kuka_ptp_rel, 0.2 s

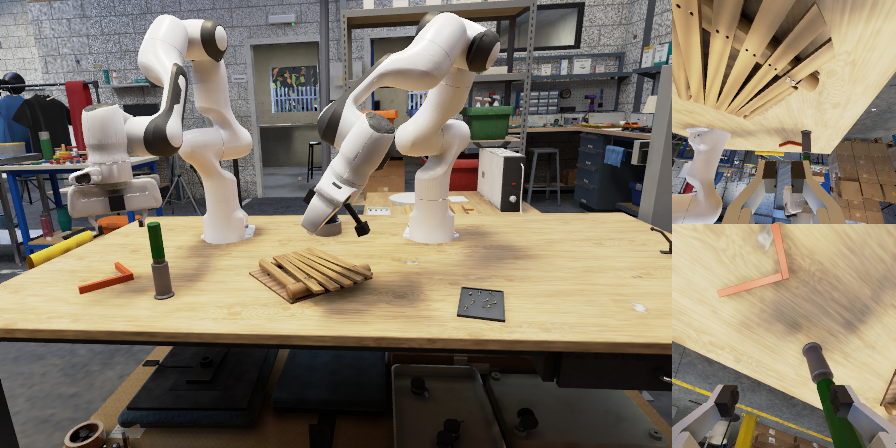R joints 46 2 -56 143 3 36 -46, 521 -441 179, 1 0 -100, -56 83 0, 80. L joints -28 29 57 126 20 35 -93, 537 42 175, -18 -54 -82, 97 -21 -8, 12. Camera 1460 198 436, -96 -11 -26, -10 99 -4

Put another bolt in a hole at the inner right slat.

L: PTP_REL {A1 -0.35, A2 -1.14, A3 -1.16, A4 0.92, A5 3.67, A6 -0.62, A7 5.99}
